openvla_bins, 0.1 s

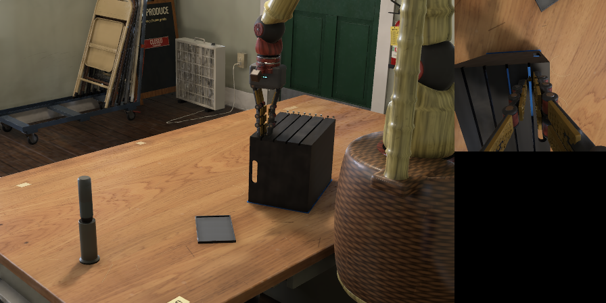R 108 -67 1822, -1 94 34, -91 -15 38, 11. Base. Camera 778, 1 -94 -34

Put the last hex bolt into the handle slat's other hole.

128 128 128 128 128 128 21 128 128 128
